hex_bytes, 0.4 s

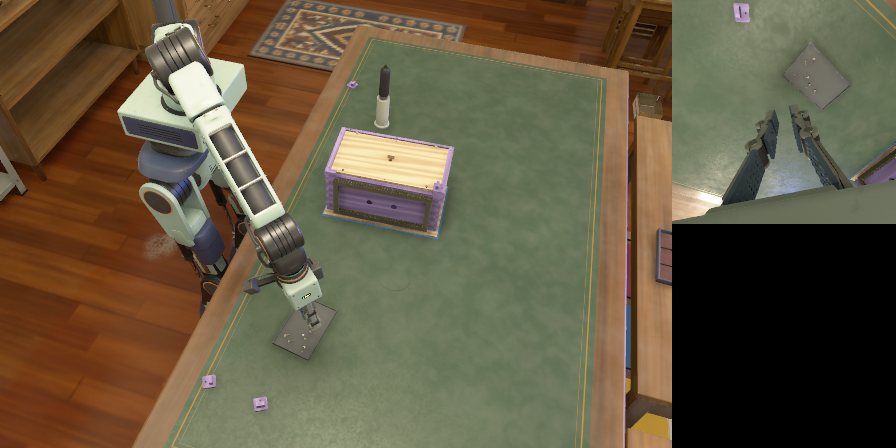R -59 1059 624, 15 99 3, -48 4 88, 20. Base. Camera 2000, 0 77 64, 100 1 0

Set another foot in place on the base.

C0969291380A79F9CADAB800800800
